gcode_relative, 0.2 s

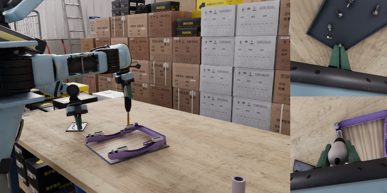R 654 -21 214, 21 -3 -98, -16 -99 0, 35. L 510 235 18, -9 -35 -93, 97 -26 0, 2. Base. Camera -234 -1089 514, 67 71 -22, 72 -69 -2

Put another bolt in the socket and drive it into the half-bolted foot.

T1 G91 G1 X0.8 Y-1.3 Z0.0 A0.0 B0.0 C0.0 S0.0
T2 G91 G1 X0.0 Y0.0 Z0.0 A0.0 B0.0 C0.0 S0.0
